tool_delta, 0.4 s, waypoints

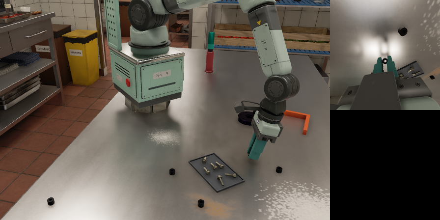R 270 530 737, -21 98 1, -4 0 -100, 15. Camera 1318, 0 46 89, 100 0 0

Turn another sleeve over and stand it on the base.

R504500503500465500485
